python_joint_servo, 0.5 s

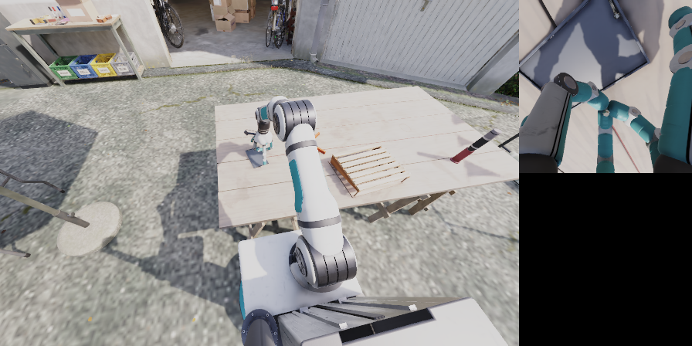R joints -2 55 73 0 52 79, 714 21 798, -1 0 -100, 21 -98 0, 1, tips 0 -8 131, 97 -32 141, 6 7 131, -5 7 132, -98 -32 140. Torso joints 637. Base. Head -11 55. Camera 15 174 1573, 57 -11 -82, -18 -98 0
arm.servo_j([-0.030, 0.966, 1.277, 0.004, 0.899, 1.385])
arm.gripper.move(0.001)
arm.move_thumb(0.000, -0.008, 0.131)
arm.move_index(0.097, -0.032, 0.141)
arm.move_middle(0.006, 0.007, 0.131)
arm.move_ring(-0.005, 0.007, 0.132)
arm.move_little(-0.098, -0.032, 0.140)
torso.move(0.637)
base.move(0.000, 0.000, 0.000)
head.move(-0.185, 0.954)

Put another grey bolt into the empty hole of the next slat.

arm.servo_j([0.000, 0.880, 1.364, 0.004, 0.899, 1.355])
arm.gripper.move(0.000)
arm.move_thumb(0.000, -0.007, 0.131)
arm.move_middle(0.004, 0.007, 0.131)
arm.move_ring(-0.004, 0.006, 0.131)
